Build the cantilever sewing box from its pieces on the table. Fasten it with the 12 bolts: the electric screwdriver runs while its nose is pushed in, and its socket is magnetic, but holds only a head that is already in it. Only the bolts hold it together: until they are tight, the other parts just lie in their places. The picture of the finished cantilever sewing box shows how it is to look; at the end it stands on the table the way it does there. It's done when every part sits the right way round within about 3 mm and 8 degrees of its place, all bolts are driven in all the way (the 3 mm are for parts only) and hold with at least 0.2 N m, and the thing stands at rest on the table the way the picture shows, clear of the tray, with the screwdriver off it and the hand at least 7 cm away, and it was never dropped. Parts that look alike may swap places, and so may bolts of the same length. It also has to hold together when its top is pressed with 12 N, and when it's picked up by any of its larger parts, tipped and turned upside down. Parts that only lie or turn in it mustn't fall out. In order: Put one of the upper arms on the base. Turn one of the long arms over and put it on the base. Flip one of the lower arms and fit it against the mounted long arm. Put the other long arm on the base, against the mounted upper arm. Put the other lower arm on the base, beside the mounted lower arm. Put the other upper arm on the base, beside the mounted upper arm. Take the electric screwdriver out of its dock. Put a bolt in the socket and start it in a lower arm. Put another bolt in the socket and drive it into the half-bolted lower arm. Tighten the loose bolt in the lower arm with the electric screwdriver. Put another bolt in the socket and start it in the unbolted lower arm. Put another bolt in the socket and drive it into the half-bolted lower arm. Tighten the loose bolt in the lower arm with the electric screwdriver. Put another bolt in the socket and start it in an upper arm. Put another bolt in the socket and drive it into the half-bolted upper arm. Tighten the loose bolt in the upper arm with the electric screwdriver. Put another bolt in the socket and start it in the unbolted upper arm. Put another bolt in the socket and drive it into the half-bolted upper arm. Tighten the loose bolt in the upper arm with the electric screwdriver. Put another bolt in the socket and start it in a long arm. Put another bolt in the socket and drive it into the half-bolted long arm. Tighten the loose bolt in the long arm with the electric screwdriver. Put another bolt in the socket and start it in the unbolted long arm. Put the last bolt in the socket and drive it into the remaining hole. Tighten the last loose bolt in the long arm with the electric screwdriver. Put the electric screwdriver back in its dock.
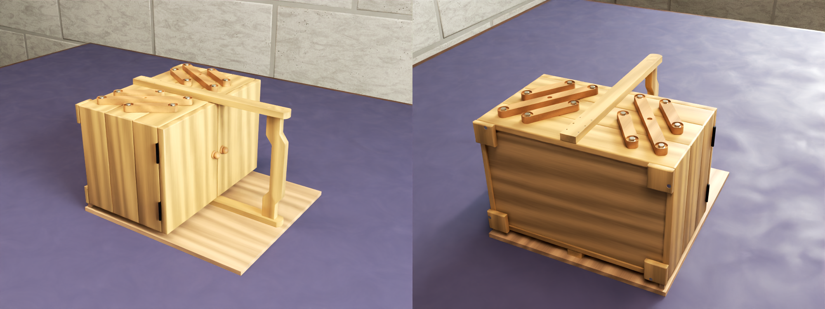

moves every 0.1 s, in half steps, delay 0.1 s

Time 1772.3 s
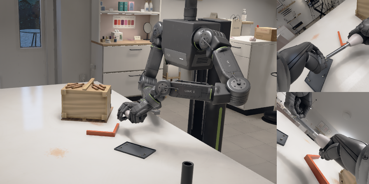C515 R484642640441571461442430459000t513539602i516547604m504528597r489539603l476540591e516623743 L501636612493597521595500532000t516465590i516455591m506463553r492464547l481465543e601591597

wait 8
Rt497512495
hold
hold
hold
hold
Rm500499499
hold
hold
hold
R501498501
R503498500
R503496497
R504496496
R503496494
R503498494
